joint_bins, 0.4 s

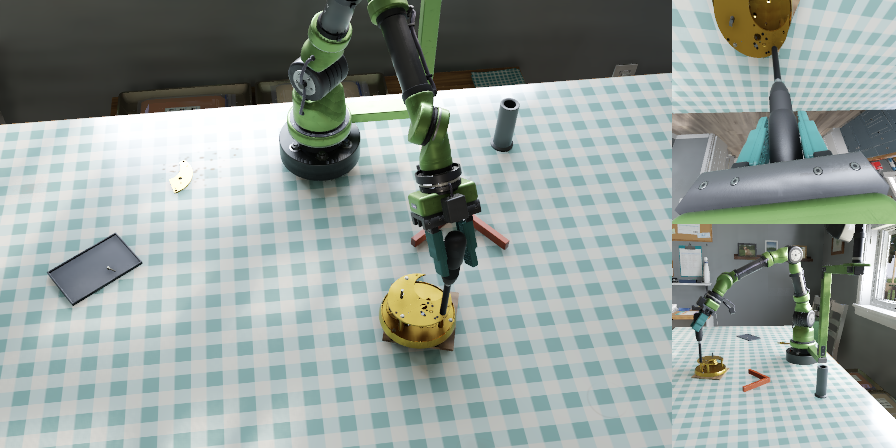R joints -46 15 -31 104 5 33 -16, 485 167 977, 55 16 -82, -28 96 0, 39. Camera 1229 -98 1974, -64 7 -76, 11 99 0

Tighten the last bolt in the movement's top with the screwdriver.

127 126 127 125 124 134 129 79
